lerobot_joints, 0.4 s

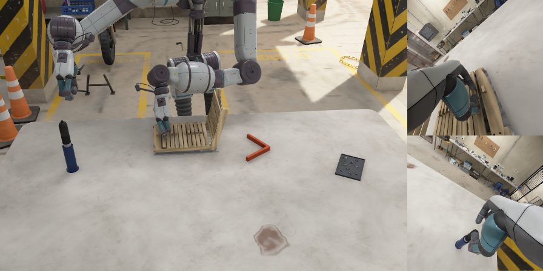R joints -30 43 58 124 54 -76 15, 341 -682 298, 5 0 -100, 91 -41 4, 14, tips 24 34 133, 26 83 135, 8 54 93. L joints 36 -5 -87 98 -13 -97 69, 344 -334 44, 8 9 -99, -97 26 -5, 5, tips 24 -39 133, 27 -73 135, 9 -56 79. Torso joints 561. Base. Camera 1711 -815 966, -75 37 -54, 44 90 0
{"right_j1.pos": -29.9, "right_j2.pos": 42.9, "right_j3.pos": 58.2, "right_j4.pos": 124.0, "right_j5.pos": 54.1, "right_j6.pos": -76.3, "right_j7.pos": 15.0, "right_grip.pos": 12, "right_thumb_x.pos": 24.2, "right_thumb_y.pos": 33.7, "right_thumb_z.pos": 133.1, "right_index_x.pos": 25.6, "right_index_y.pos": 82.6, "right_index_z.pos": 135.0, "right_middle_x.pos": 8.5, "right_middle_y.pos": 54.4, "right_middle_z.pos": 92.7, "left_j1.pos": 35.9, "left_j2.pos": -5.0, "left_j3.pos": -87.0, "left_j4.pos": 98.0, "left_j5.pos": -12.9, "left_j6.pos": -97.2, "left_j7.pos": 69.1, "left_grip.pos": 4, "left_thumb_x.pos": 24.0, "left_thumb_y.pos": -39.3, "left_thumb_z.pos": 133.1, "left_index_x.pos": 26.8, "left_index_y.pos": -72.9, "left_index_z.pos": 135.1, "left_middle_x.pos": 8.9, "left_middle_y.pos": -55.9, "left_middle_z.pos": 78.6, "t1.pos": 560.8, "forward.pos": 0.0, "left.pos": 0.0, "turn_left.pos": 0.0}

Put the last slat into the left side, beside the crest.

{"right_j1.pos": -29.9, "right_j2.pos": 42.9, "right_j3.pos": 58.2, "right_j4.pos": 124.0, "right_j5.pos": 54.1, "right_j6.pos": -76.3, "right_j7.pos": 15.0, "right_grip.pos": 12, "right_thumb_x.pos": 24.1, "right_thumb_y.pos": 33.3, "right_thumb_z.pos": 133.2, "right_index_x.pos": 25.1, "right_index_y.pos": 83.2, "right_index_z.pos": 135.7, "right_middle_x.pos": 8.5, "right_middle_y.pos": 54.0, "right_middle_z.pos": 92.3, "left_j1.pos": 35.9, "left_j2.pos": -5.0, "left_j3.pos": -87.0, "left_j4.pos": 97.6, "left_j5.pos": -12.9, "left_j6.pos": -96.9, "left_j7.pos": 69.1, "left_grip.pos": 0, "left_thumb_x.pos": 25.2, "left_thumb_y.pos": -43.6, "left_thumb_z.pos": 131.8, "left_index_x.pos": 27.8, "left_index_y.pos": -68.5, "left_index_z.pos": 133.6, "left_middle_x.pos": 8.9, "left_middle_y.pos": -55.1, "left_middle_z.pos": 79.3, "t1.pos": 560.9, "forward.pos": 0.1, "left.pos": 0.0, "turn_left.pos": 0.0}
